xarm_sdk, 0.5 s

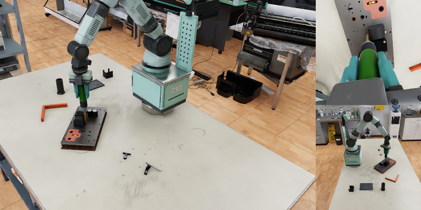R 439 -61 211, 0 0 -100, 71 -70 0, 34. Camera 1001 1020 933, -59 -60 -54, -74 68 5
arm.set_servo_cartesian([438.9, -61.5, 210.5, 179.9, -0.2, 45.5])
arm.set_gripper_position(311)

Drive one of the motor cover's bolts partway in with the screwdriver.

arm.set_servo_cartesian([438.0, -61.0, 208.5, 179.8, 0.1, 45.6])
arm.set_gripper_position(0)
